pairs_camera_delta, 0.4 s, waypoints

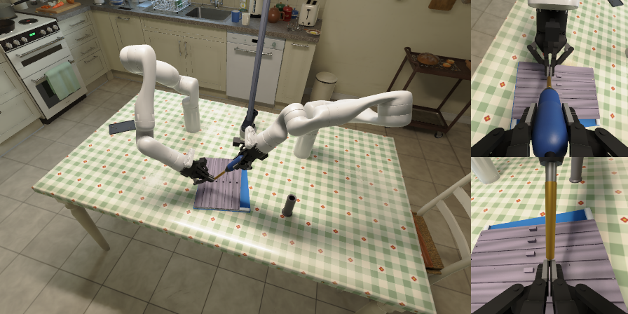R -118 95 1099, 73 45 52, -7 80 -60, 2. L 12 18 978, -58 44 68, 5 -82 57, 33. Camera 1705, 4 -70 -71

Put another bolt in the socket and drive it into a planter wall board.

R: position x=+2 y=+0 z=-3 rotation rx=+2.3 ry=-1.7 rz=-2.8 grip=-2 | L: position x=+0 y=-1 z=+0 rotation rx=+0.0 ry=-0.1 rz=+0.1 grip=-33
